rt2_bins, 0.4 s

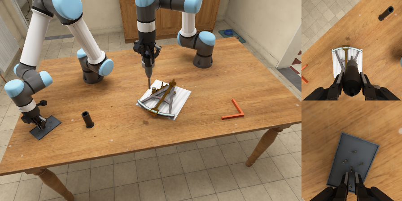R 484 -683 802, 2 -2 -100, 45 89 -1, 12. L 441 -60 1116, 0 0 -100, -64 -76 0, 37. Camera 1204 -166 1625, -69 10 -72, 17 98 -3

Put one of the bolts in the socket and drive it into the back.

0 128 127 122 128 128 128 219 128 128 128 128 128 128 175
